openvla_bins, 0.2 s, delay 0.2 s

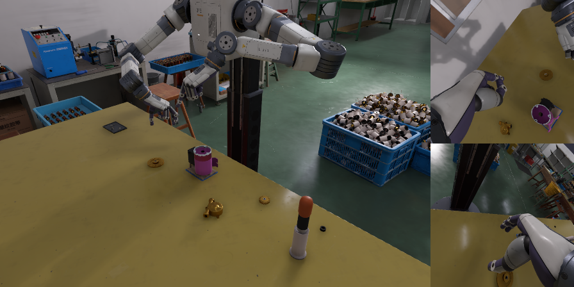R -231 -95 1322, 2 87 49, 99 -6 8, 80, tips 15 0 125, 23 95 125, 6 95 125, -10 40 66, -21 39 59. L -68 -137 1029, 0 87 50, 95 -16 27, 0, tips 32 -78 94, 28 -106 124, 5 -40 64, -9 -38 59, -22 -38 54. Base. Camera 712, -2 -86 -50

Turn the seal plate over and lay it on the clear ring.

128 137 121 124 152 143 217 128 128 128 128 128 128 128 128 128 128 128 128 128 128 128 123 139 145 126 125 130 0 128 128 128 128 128 128 128 128 128 128 128 128 128 128 128 128 128 128
